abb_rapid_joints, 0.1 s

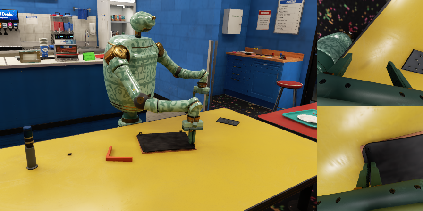R joints 45 11 -31 64 65 -116 110, 547 -188 32, 1 0 -100, -76 -65 0, 6. L joints 22 52 -24 110 99 -119 -19, 400 341 102, 0 -7 -100, 100 0 0, 87. Torso joints 350. Base. Camera 1005 -1469 661, -45 84 -30, 88 48 3
T_ROB_R: MoveAbsJ [44.8,10.8,-31.2,64.3,64.8,-115.8,110.2], vmax, fine, tool0;
T_ROB_R: g_MoveTo 6.1;
T_ROB_L: MoveAbsJ [22.1,52.1,-23.8,110.0,98.5,-119.2,-18.8], vmax, fine, tool0;
T_ROB_L: g_MoveTo 87.4;
Set_torso [350.4];
Set_base [0.0,0.0,0.0];

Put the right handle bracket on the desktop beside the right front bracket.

T_ROB_R: MoveAbsJ [45.1,10.9,-30.4,66.1,66.4,-118.9,111.9], vmax, fine, tool0;
T_ROB_R: g_MoveTo 8.0;
